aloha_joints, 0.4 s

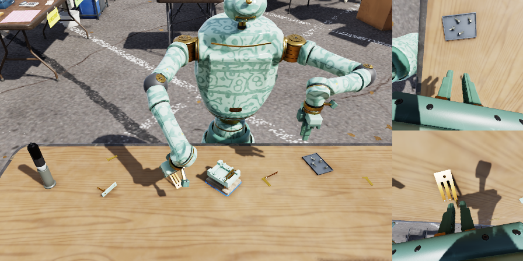R joints 101 24 -124 59 -110 113 -42, 536 -300 817, -42 -29 -86, 58 -81 -1, 12. L joints 93 52 -78 115 128 -120 13, 459 230 940, 0 0 -100, 100 0 0, 20. Torso joints 260. Base. Camera 1359 -204 1695, -78 1 -63, 1 100 0
[1.619, 0.910, -1.361, 2.013, 2.241, -2.089, 0.230, 0.18, 1.769, 0.415, -2.157, 1.024, -1.927, 1.970, -0.738, 0.11, 0.260, 0.000, 0.000, 0.000]

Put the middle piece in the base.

[1.620, 0.910, -1.361, 2.013, 2.241, -2.089, 0.230, 0.18, 1.753, 0.427, -2.152, 1.038, -1.931, 1.948, -0.718, 0.10, 0.260, 0.000, 0.000, 0.000]
